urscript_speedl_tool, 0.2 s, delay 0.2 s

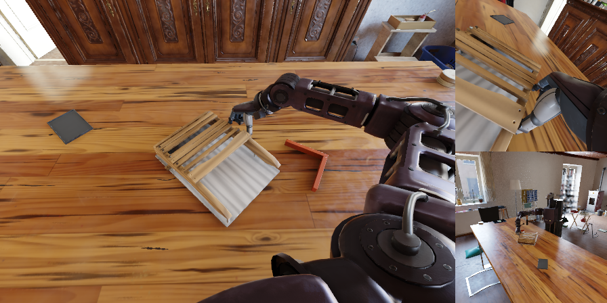R 32 458 427, -16 97 -18, -71 1 71, 51, tips 12 -5 105, 13 80 106, 5 37 63, -8 34 55, -17 32 50. Base. Head -24 53. Camera 511, 0 80 60, 100 0 0

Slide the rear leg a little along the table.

speedl(in_tool([0.007, 0.000, 0.003, 0.00, 0.00, 0.00]), a=5)
rq_move(94)
set_thumb([0.000, 0.000, 0.000])
set_index([0.000, 0.000, 0.000])
set_middle([0.000, 0.000, 0.000])
set_ring([0.000, 0.000, 0.000])
set_little([0.000, 0.000, 0.000])
set_base([0.000, 0.000, 0.00])
set_head([0.00, 0.00])
